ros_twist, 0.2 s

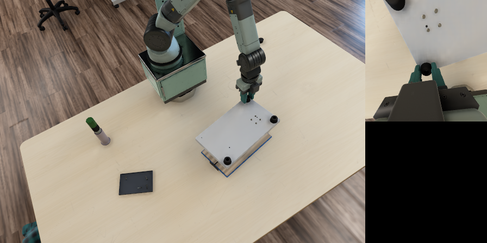R 352 168 157, 1 -1 -100, 0 -100 1, 28. Camera 894 -322 1084, -53 18 -83, 49 86 -13

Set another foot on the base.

twist: {linear: {x: -0.003, y: -0.004, z: -0.008}, angular: {x: 0.00, y: 0.00, z: 0.00}}
gripper: {position: 0.000}
